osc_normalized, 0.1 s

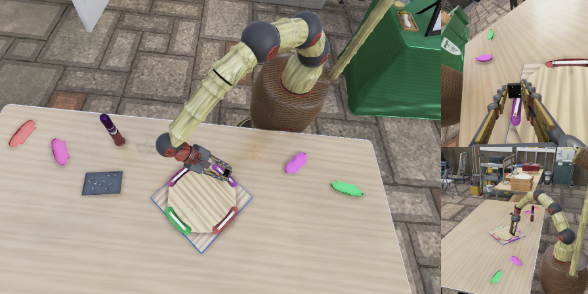R 525 -328 92, 2 73 -68, 86 -36 -36, 32. Base. Camera 851 -392 959, -45 4 -89, -7 99 8

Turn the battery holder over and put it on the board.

[0.052, -0.049, -0.001, -0.091, 0.062, 0.013, 0.67, 0.000, 0.000, 0.000]
